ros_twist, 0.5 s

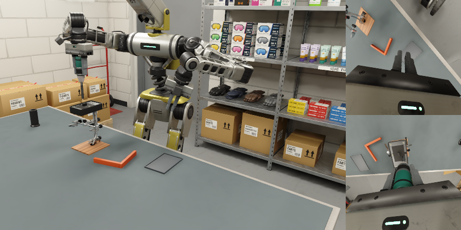R 505 -97 349, 0 0 -100, 0 -100 0, 34. L 395 279 224, 3 -36 -93, -37 86 -34, 10. Base. Camera 1419 835 595, -83 -44 -33, -48 88 2

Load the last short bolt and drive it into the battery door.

right_twist: {linear: {x: 0.011, y: -0.016, z: -0.026}, angular: {x: 0.00, y: 0.00, z: 0.00}}
right_gripper: {position: 0.000}
left_twist: {linear: {x: 0.009, y: 0.090, z: 0.033}, angular: {x: 0.64, y: -0.07, z: -0.66}}
left_gripper: {position: 0.010}
cmd_vel: {linear: {x: 0.000, y: 0.000}, angular: {z: 0.000}}
